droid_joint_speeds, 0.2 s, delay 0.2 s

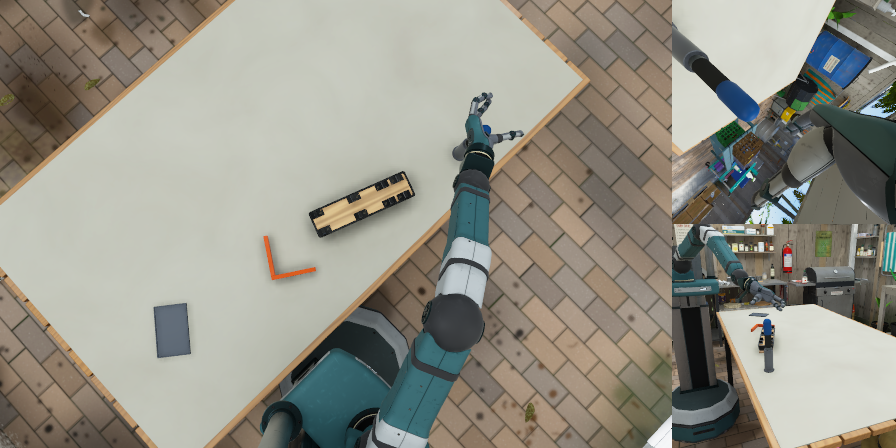R joints -25 55 77 -23 -92, 803 312 296, 94 -22 -25, 17 96 -22, 96, tips 15 -12 123, 21 102 126, 4 106 125. Torso joints 710. Base. Camera 242 323 1386, 8 8 -99, 72 -70 1

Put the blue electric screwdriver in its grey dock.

done
